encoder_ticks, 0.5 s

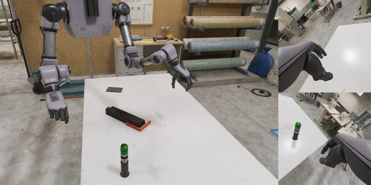R joints 5 13 111 11 -78 5, 499 -328 311, 0 0 -100, 100 0 0, 4, tips 15 33 125, 22 60 125, 5 43 74, -11 40 66, -27 38 59. L joints 24 -2 91 -23 -87 34, 577 319 353, -3 -2 -100, -78 -62 4, 62, tips 15 -8 125, 24 -85 126, 5 -85 125, -11 -40 66, -27 -38 59. Torso joints 668. Base. Camera 1301 -447 831, -75 49 -45, 54 84 2
2105,2196,3308,2177,1156,2103,4,15,33,125,22,60,125,5,43,74,-11,40,66,-27,38,59,2325,2027,3078,1792,1061,2440,62,15,-8,125,24,-85,126,5,-85,125,-11,-40,66,-27,-38,59,668,0,0,2048

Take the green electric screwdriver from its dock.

2105,2196,3308,2176,1155,2103,4,15,32,125,22,60,125,5,43,74,-11,40,66,-27,38,58,2324,2027,3079,1792,1062,2440,62,15,-8,124,24,-85,126,5,-85,125,-11,-40,67,-27,-38,60,668,4,-57,1868
